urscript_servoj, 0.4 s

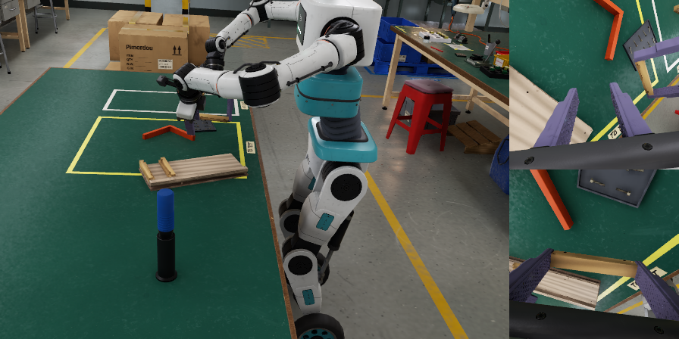R joints 80 51 -104 107 -80 47 112, 413 -108 86, -2 51 -86, -91 -36 -20, 119. L joints 74 45 -91 97 -74 52 30, 463 65 123, -1 -61 -79, -18 -78 60, 48. Torso joints 386. Base. Camera 314 1519 724, -4 -89 -46, -100 0 7
servoj([1.4015, 0.8977, -1.8221, 1.8716, -1.4040, 0.8207, 1.9604]) # right
rq_move(18) # right
servoj([1.2952, 0.7869, -1.5859, 1.6934, -1.2957, 0.9043, 0.5310]) # left
rq_move(160) # left
set_torso([0.386])
set_base([0.000, 0.000, 0.0000])

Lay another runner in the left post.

servoj([1.3295, 0.7790, -1.7650, 1.7820, -1.3108, 0.7115, 2.1620]) # right
rq_move(38) # right
servoj([1.2415, 0.8151, -1.5726, 1.7816, -1.2707, 0.7855, 0.6956]) # left
set_base([0.000, 0.000, -0.0001])
